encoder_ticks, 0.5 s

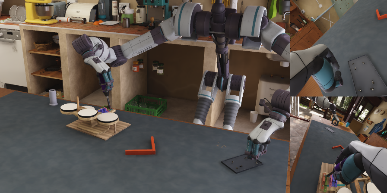R joints 51 57 -4 99 97 -89 -43, 638 -425 954, -5 13 -99, 45 89 10, 25, tips 22 37 153, 33 80 154, 9 83 153. L joints 72 59 -46 96 66 -56 3, 781 362 830, 0 0 -100, -91 42 0, 0, tips 24 -44 134, 27 -72 136, 9 -54 93. Torso joints 419. Base. Camera 2017 472 1547, -84 -41 -37, -44 90 0
2633,2701,2005,3180,3157,1032,1561,25,22,37,153,33,80,154,9,83,153,2866,2716,1519,3141,2800,1407,2084,0,24,-44,134,27,-72,136,9,-54,93,419,0,0,2048

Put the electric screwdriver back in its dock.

2633,2701,2005,3180,3157,1031,1562,10,24,63,144,31,72,152,8,67,147,2865,2716,1519,3141,2800,1407,2084,0,24,-44,134,27,-72,136,9,-54,93,419,0,0,2048
